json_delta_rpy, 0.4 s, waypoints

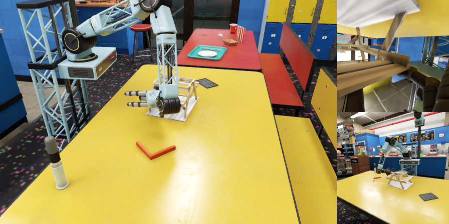R 441 -64 119, -52 83 -20, -84 -54 -5, 4, tips 0 -15 158, 30 122 159, 0 13 160, -30 125 157. Base. Camera 729 -1325 729, -13 86 -49, 99 14 -1

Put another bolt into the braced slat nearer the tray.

{"arm": {"position": {"x": -0.7, "y": -0.6, "z": 2.4}, "thumb": {"thumb_x": 0.0, "thumb_y": -0.5, "thumb_z": 0.1}, "index": {"index_x": 0.0, "index_y": 2.0, "index_z": -2.0}, "middle": {"middle_x": 0.0, "middle_y": 0.3, "middle_z": -0.1}, "ring": {"ring_x": 0.0, "ring_y": -0.2, "ring_z": 0.3}}}
